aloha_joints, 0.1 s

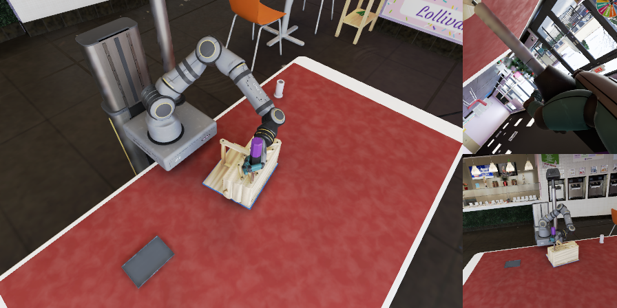R joints -72 49 -59 100 -47 69 30, 468 -13 265, -35 -94 -8, 94 -34 -6, 0, tips 31 55 85, 16 29 61, 5 28 60. Torso joints 515. Base. Camera 761 -390 946, -40 46 -79, 74 67 1
[-1.262, 0.863, -1.029, 1.740, -0.815, 1.203, 0.516, 0.00, 0.031, 0.055, 0.085, 0.016, 0.029, 0.061, 0.005, 0.028, 0.060, 0.515, 0.000, 0.000, 0.000]

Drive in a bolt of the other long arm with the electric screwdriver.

[-1.262, 0.859, -1.029, 1.740, -0.812, 1.201, 0.519, 0.00, 0.028, 0.061, 0.082, 0.018, 0.037, 0.043, 0.005, 0.037, 0.047, 0.515, 0.000, 0.000, 0.000]
